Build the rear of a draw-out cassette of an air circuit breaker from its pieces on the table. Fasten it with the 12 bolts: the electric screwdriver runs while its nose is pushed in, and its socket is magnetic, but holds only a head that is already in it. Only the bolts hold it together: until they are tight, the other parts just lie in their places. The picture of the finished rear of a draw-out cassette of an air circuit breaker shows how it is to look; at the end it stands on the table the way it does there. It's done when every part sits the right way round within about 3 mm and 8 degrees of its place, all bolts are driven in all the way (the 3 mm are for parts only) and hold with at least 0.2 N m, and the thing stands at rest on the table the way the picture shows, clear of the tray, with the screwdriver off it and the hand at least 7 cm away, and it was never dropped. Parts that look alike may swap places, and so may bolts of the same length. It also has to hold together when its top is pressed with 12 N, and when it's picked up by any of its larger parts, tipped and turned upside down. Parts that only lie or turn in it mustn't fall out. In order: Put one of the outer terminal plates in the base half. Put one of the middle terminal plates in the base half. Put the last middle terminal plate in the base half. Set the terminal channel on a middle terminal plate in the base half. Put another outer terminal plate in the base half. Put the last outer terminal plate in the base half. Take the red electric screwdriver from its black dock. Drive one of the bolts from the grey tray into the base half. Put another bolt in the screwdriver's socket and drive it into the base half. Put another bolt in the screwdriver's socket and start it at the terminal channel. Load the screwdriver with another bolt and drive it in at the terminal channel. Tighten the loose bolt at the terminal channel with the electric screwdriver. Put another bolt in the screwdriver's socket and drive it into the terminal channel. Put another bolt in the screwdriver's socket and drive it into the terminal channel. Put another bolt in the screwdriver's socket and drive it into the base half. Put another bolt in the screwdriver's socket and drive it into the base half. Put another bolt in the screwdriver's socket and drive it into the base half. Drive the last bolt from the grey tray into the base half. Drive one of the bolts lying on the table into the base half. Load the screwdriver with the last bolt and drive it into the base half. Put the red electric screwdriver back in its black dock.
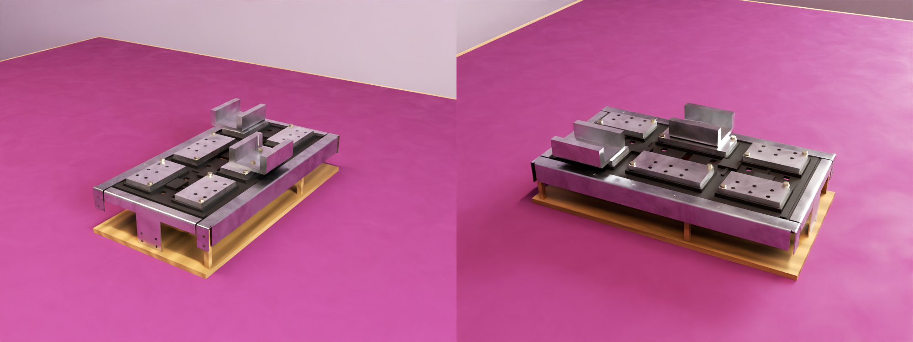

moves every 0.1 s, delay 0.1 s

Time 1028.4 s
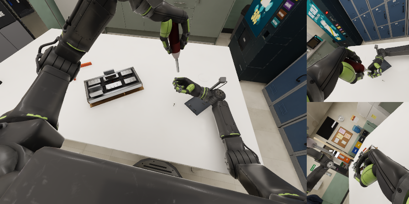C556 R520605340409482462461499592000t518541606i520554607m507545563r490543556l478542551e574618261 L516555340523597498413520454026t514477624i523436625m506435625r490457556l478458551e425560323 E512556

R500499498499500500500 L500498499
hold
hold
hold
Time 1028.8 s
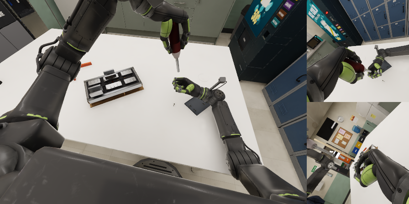C556 R520604340409481462461500592000t518541606i520554607m507545563r490543556l478542551e575618260 L516556341523597499413520454026t514477624i523436625m506435625r490457556l478458551e425561323 E512556

hold
hold
Lt501486497
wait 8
Rt501503498
hold
Rt501503499
Lm500507497
hold
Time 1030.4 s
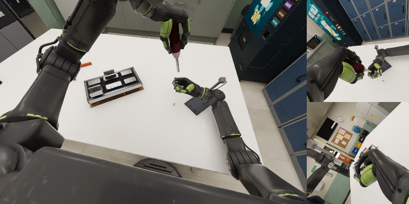C556 R520604340409481462461500592000t519541605i520554607m507545563r490543556l478542551e575618260 L516556341523597499413520454026t514477624i523436625m506435625r490457556l478458551e425561323 E512556

hold
hold
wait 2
L500499498
L500500498500501501500
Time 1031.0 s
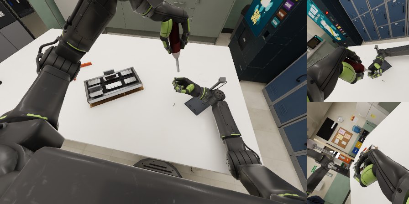C556 R520604340409481462461500592000t519541606i520554607m507545563r490543556l478542551e575618260 L516556341523597499413520454026t514477624i523436625m506435624r490457556l478458551e425561323 E512556

L501501498501503502500
L503504499501506503500
L507509499502510506500
L510515499503515509500
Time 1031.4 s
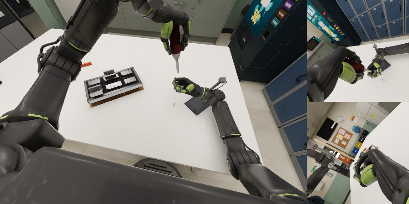C556 R520604340409481462461500592000t519541606i520554607m507545563r490543556l478542551e575618260 L516557340520598498411518458026t514477624i523436625m506435624r490457556l478458551e426561324 E512556

L513520499503518511500
L513522499502519512500
L512521499502517510500
L509517499501513507500
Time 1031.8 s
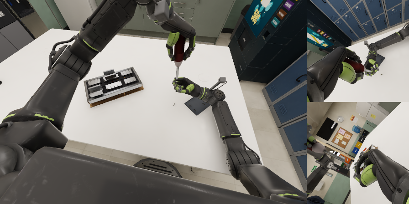C556 R520604340409481462461500592000t519541606i520554607m507545563r490543556l478542551e575618260 L521566341504600499402504482026t514477624i523436625m506435624r490457556l478458551e434560325 E512556

L504511499500507505500
R499499499 L501505499500503502500
L500500499501501500500
L500499499
